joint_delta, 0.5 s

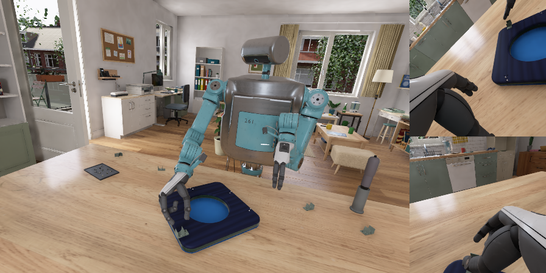R joints 43 12 -25 78 4 -56 86, 696 -162 83, 45 53 -72, 71 -70 -7, 17, tips 15 24 124, 15 69 125, 7 43 75. L joints 18 -8 -25 135 -19 -115 12, 403 108 133, -7 0 -100, -100 0 7, 96, tips 15 12 123, 21 -106 124, 4 -106 125. Torso joints 269. Base. Camera 1147 37 497, -91 -28 -30, -31 95 7

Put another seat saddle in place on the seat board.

R500500500500499500501501t499500500i500500500m500500500 L499499500500501501501500 B506403500
